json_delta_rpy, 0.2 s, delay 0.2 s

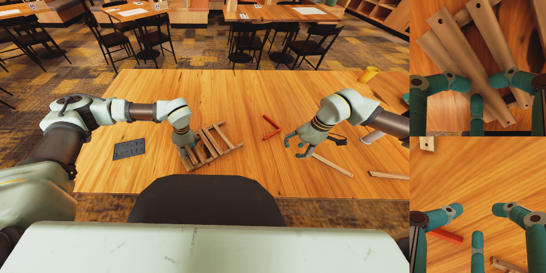R 408 -382 89, 0 0 -100, -50 87 0, 45, tips 0 -31 147, 26 15 147, -26 15 147. L 418 93 46, 0 0 -100, 49 -87 0, 23, tips 0 24 133, 14 -10 131, -14 -10 131. Base. Camera 99 -1 592, 58 1 -81, 2 -100 0

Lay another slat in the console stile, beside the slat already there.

{"right": {"position": {"x": -0.2, "y": 0.4, "z": 0.3}}, "left": {"grip": 0.06}}
